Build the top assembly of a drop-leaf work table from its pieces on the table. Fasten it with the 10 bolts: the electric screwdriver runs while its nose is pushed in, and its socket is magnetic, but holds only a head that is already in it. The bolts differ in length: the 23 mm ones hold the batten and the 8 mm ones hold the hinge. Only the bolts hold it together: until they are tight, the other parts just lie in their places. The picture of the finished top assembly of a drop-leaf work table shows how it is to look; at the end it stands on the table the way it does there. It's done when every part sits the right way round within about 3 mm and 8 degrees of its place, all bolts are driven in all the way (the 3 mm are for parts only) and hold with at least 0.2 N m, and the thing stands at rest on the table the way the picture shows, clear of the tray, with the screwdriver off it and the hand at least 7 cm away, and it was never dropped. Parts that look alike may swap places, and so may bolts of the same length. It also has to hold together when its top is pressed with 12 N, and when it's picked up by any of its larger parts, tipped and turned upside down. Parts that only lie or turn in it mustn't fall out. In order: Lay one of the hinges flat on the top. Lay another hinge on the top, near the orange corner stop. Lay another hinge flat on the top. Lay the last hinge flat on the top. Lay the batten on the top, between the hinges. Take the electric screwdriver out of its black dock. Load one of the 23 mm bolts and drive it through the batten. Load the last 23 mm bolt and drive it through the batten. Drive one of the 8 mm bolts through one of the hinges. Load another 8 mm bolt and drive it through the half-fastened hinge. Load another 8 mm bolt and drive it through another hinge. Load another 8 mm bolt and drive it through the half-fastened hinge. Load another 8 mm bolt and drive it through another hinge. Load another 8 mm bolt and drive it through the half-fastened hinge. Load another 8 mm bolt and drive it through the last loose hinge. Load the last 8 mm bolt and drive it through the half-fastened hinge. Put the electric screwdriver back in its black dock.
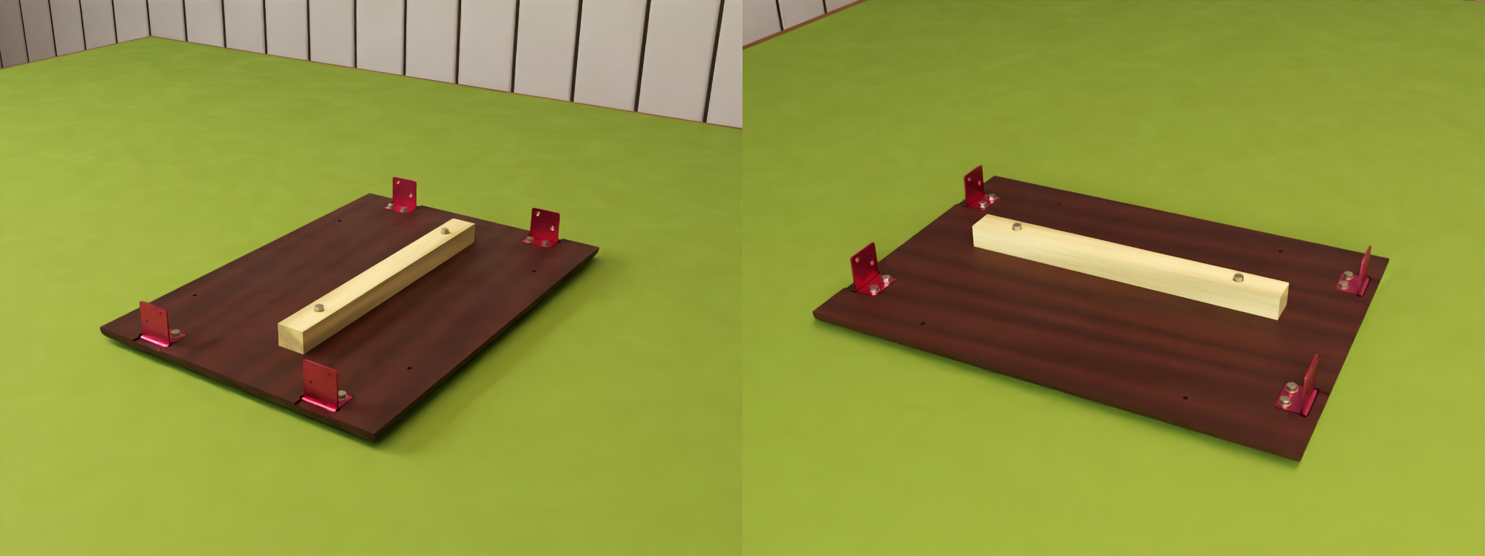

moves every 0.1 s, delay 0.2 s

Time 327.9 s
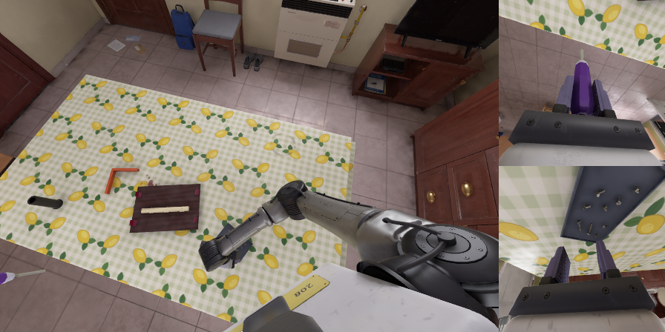C569 R489701236534594495514500599045e540647277 L316642218501600497599498483029e372572163

R502511500
R501509501
R500505500
hold
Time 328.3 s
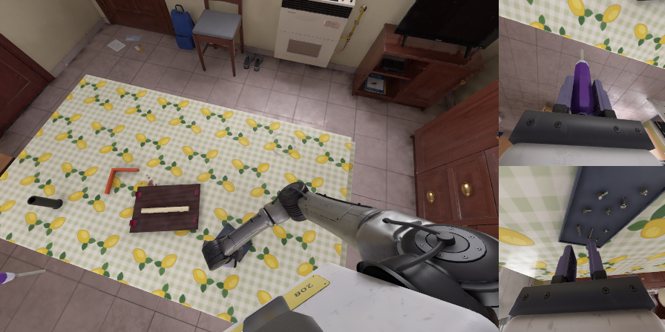C569 R491706236534594495514500599022e541648276 L316642218501600497599498483029e372572163

hold
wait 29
R500501500500501500487
R500502500
R500505500500502500500
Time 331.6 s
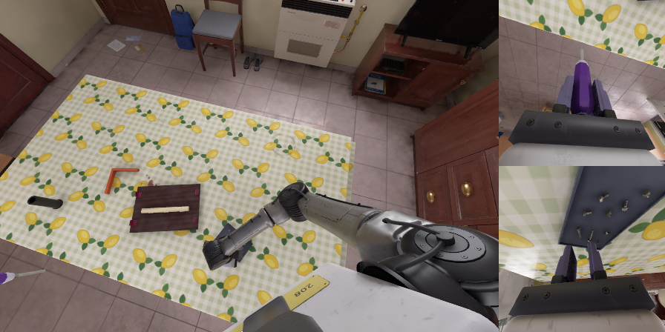C569 R491707236534594495514500599022e541648275 L316642218501600497599498483029e372572163

R499507500500503500500
R499508500500503500500
R499508500500503500500
R499507499
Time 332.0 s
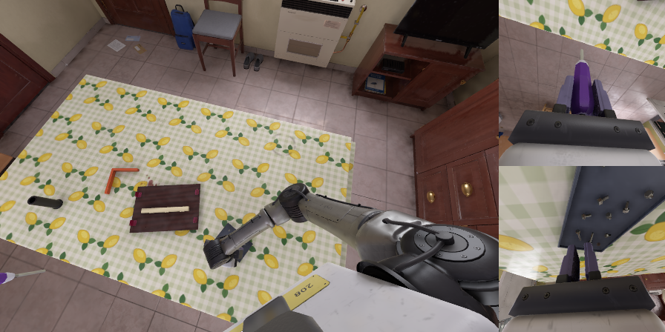C569 R491709236534594494517500599008e541648275 L316642218501600497599498483029e372572163

R499504499500501500500
R499502500
R499502500
R500502500
